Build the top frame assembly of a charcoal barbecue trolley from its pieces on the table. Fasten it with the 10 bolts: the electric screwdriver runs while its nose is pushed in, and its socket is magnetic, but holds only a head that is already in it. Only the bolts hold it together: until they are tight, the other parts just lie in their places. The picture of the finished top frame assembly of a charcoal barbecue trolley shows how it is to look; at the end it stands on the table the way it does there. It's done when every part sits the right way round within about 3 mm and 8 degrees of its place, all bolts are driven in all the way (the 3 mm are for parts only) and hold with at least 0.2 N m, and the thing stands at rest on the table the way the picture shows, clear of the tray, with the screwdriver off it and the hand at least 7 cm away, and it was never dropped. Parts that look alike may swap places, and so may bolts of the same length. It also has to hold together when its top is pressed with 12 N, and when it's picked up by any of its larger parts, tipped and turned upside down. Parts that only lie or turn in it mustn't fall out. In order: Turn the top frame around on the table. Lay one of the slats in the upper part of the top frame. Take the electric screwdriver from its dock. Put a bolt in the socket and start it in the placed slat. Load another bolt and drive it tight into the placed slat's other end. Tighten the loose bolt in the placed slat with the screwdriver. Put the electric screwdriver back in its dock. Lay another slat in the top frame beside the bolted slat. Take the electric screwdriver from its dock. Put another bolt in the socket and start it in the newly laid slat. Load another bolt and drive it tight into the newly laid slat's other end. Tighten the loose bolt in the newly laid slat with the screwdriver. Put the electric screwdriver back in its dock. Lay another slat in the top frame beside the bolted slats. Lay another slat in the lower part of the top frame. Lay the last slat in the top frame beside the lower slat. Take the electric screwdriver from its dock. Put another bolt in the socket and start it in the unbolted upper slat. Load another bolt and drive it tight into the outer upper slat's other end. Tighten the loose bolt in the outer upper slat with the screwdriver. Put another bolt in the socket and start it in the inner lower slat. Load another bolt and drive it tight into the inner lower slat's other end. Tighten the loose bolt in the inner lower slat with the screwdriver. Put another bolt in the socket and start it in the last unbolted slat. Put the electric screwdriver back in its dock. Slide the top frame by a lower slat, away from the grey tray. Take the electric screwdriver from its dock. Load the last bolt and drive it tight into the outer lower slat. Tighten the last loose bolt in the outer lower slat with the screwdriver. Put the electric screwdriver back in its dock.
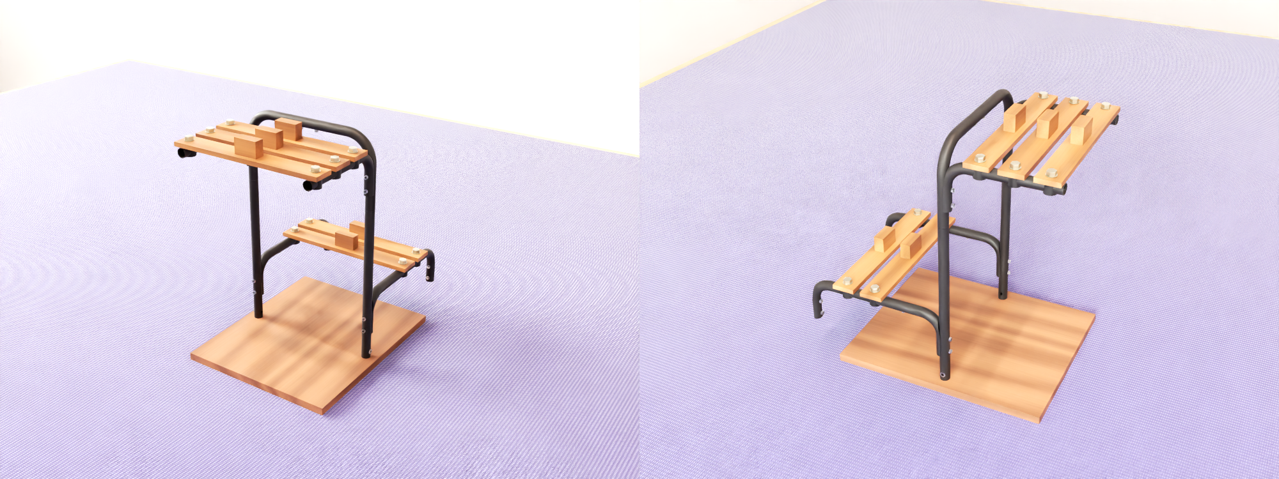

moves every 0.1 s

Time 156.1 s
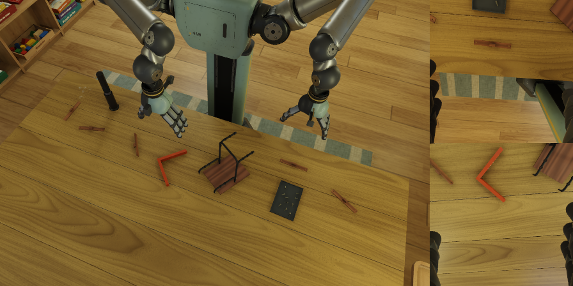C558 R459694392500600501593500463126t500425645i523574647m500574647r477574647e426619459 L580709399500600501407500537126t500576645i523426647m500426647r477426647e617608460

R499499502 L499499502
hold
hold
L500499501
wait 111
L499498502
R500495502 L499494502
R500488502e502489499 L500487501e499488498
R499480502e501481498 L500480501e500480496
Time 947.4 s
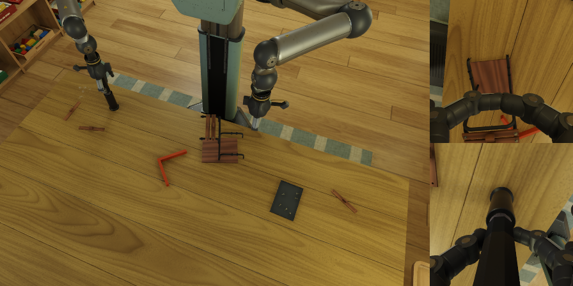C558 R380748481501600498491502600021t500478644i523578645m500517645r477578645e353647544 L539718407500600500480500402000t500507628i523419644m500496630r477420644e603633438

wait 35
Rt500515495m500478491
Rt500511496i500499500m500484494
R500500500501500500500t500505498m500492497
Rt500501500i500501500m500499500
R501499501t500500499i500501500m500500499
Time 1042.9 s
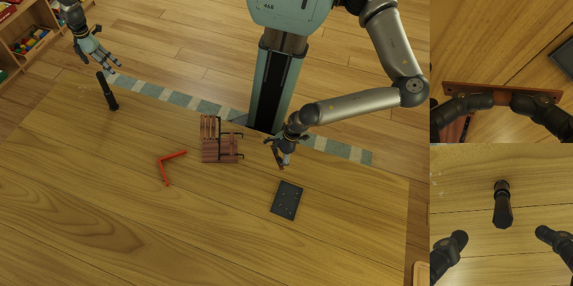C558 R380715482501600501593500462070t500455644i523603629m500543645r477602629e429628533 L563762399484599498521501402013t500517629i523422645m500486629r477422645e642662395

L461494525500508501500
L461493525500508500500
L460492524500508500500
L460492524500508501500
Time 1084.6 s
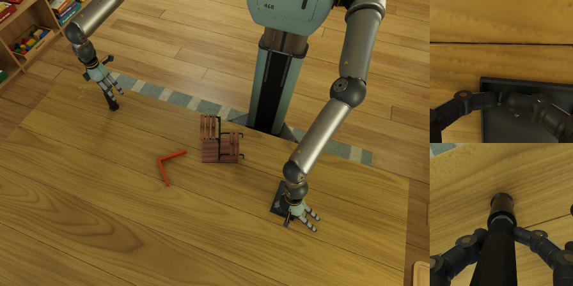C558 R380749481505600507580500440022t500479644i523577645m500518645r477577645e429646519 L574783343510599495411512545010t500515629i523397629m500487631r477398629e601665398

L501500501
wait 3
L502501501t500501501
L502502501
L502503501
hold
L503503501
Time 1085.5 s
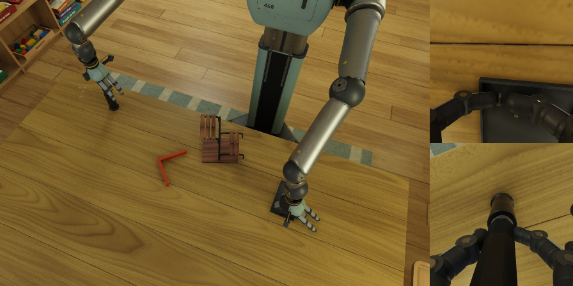C558 R380749481505600506580500440022t500479644i523577645m500518645r477577645e429646519 L574783343510599495411511545009t500514628i523397629m500487631r477398629e601666398

L503504501t500502502
L503503501500500499500t500502503
hold
hold
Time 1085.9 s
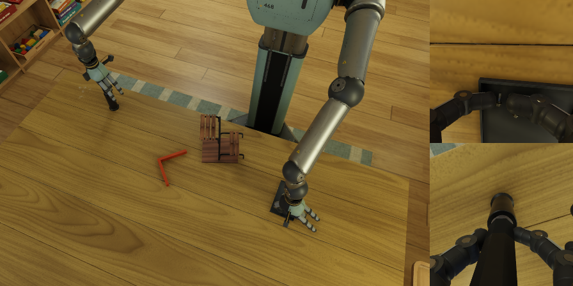C558 R380749481505600507580500440022t500479644i523577645m500518645r477577645e429646519 L574783343510599495411511545009t500514628i523397629m500487631r477398629e600666398

hold
Lt500503504
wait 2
Lt500503504
hold
L503504501t500500502m500502500
Lt500500501i500501501m500502499
L503505501t500498500i500504503m500505498r500503503
L504505500t500498499i500507506m500505497r500506505
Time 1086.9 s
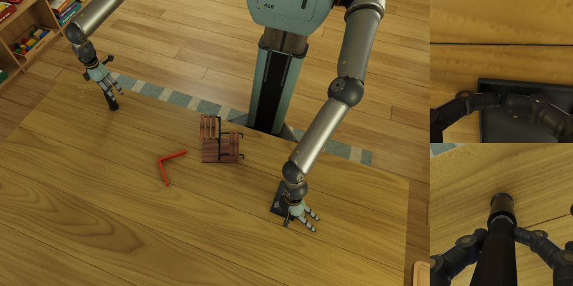C558 R380749481505600507580500440022t500479644i523577645m500518645r477577645e429646519 L574783343510599495411511545005t500513627i523399630m500490630r477398630e600666399

L504505500i500506505m500504498r500506505
L504505501t500499501i500506505m500503499r500506505
L503505502i500506505r500506505
Lt500499502i500506504r500507505
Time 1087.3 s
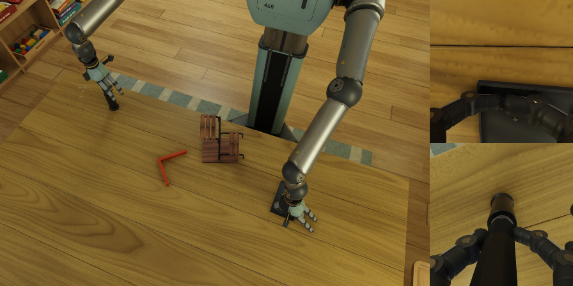C558 R380749481505600506580500440022t500479644i523577645m500518645r477577645e429646519 L574784343510599495411511545000t500510625i523406637m500494628r477405636e599667399

L504505501i500503502m500502500r500504503
Lt500499502i500503502
Li500504502r500502501
Lr500501501
Li500503502
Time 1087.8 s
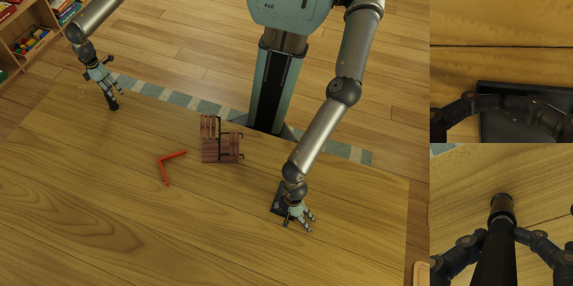C558 R380749481505600506580500440022t500479644i523577645m500518645r477577645e429646519 L574784343510599495411511545000t500510625i523413641m500494628r477410639e599667399

Li500504502r500502501
Lr500501500
Li500502501r500501500
Li500504502r500503501
Lr500505503
Lm500503499r500506503
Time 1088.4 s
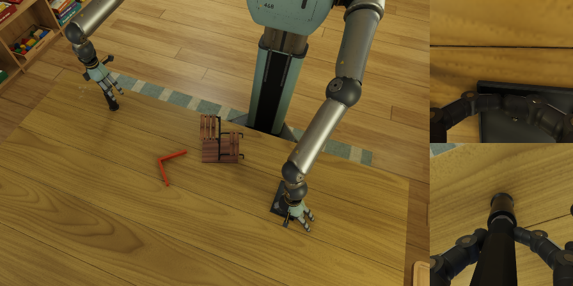C558 R380749481505600506580500440022t500479644i523577645m500518645r477577645e429647519 L574784343510599495411511545000t500510625i523415642m500494628r477414641e599667399

Li500504502
Lt500499502
Lr500504502
Li500504502
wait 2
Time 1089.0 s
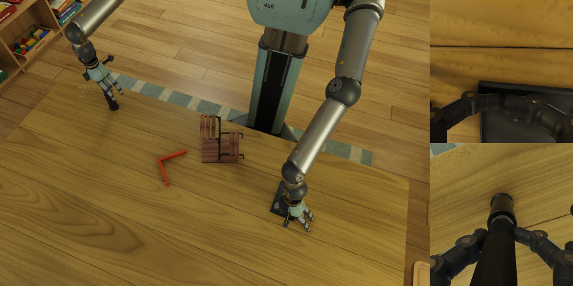C558 R380749481505600506580500440022t500479644i523577645m500518645r477577645e429647519 L574784343510599494411512545000t500510626i523417643m500494629r477417642e599667399

L504503503
L504499503
L503493503500498500500t500499501
L502486502500495501500t500498500
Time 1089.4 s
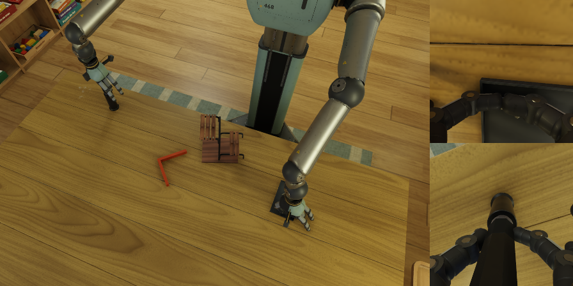C558 R380749481505600507580500440022t500479644i523577645m500518645r477577645e429647519 L575783343511599495411512544000t500510627i523419644m500494629r477419644e601665398

L501482501499490502500m500503499
L502484501499484502500
L502489501499478502500
L501494501499475502500t500497499
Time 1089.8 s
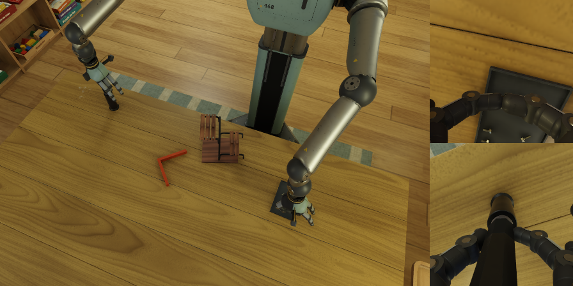C558 R380749481505600507580500440022t500479644i523577645m500518645r477577645e429646519 L575777343509599495403510522000t500509628i523420644m500494629r477420644e606661395

L501496501499474503500
L502497501499474503500m500504498
L502497501499473503500
L501498501499473502500
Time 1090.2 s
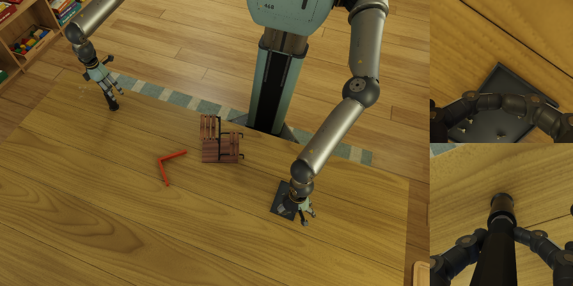C558 R380749481505600507580500440022t500479644i523577645m500518645r477577645e429646519 L575775343507600497402506483000t500509628i523420644m500494630r477420644e609662395

L501497500499473502500
L501497501499473502500
L502498501499473502500
L501498502499473503500
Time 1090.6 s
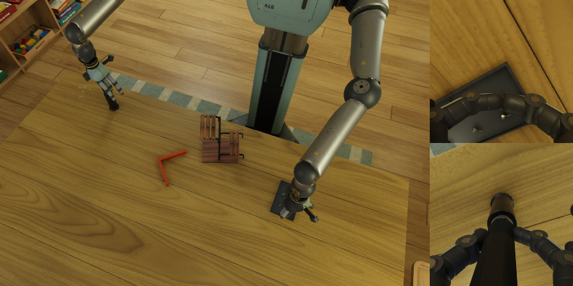C558 R380749481505600507580500440022t500479644i523577645m500518645r477577645e429646519 L575775343505600498417503445000t500509628i523420644m500494630r477420644e611664395

L501497501500474503500
L501497501500473502500
L500497501500473502500
L501497501500473502500
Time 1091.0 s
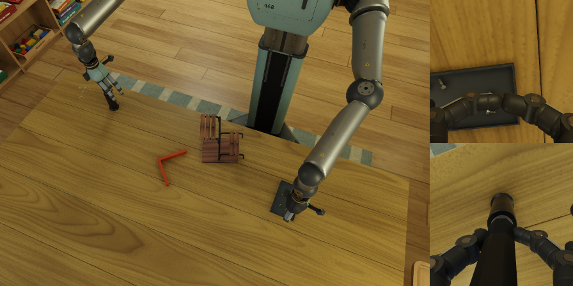C558 R380749481505600507580500440022t500479644i523577645m500518645r477577645e429646519 L575774343502600499445500417000t500509628i523420644m500494630r477420644e613665395

L502497501500474502500
L501498502501477502500
L502499502501483501500
L501499501500489501500
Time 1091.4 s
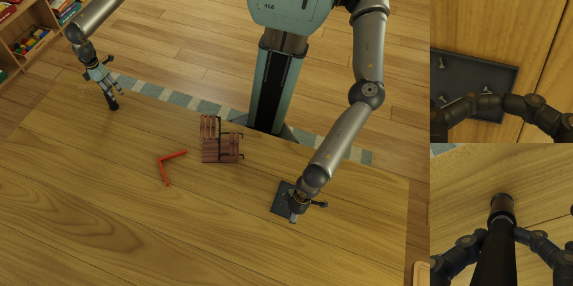C558 R380749481505600507580500440022t500479644i523577645m500518645r477577645e429646519 L575773343500600500476500403000t500509628i523420644m500494630r477420644e615666395

L501499501500495500500
L500499501500499500500
hold
hold
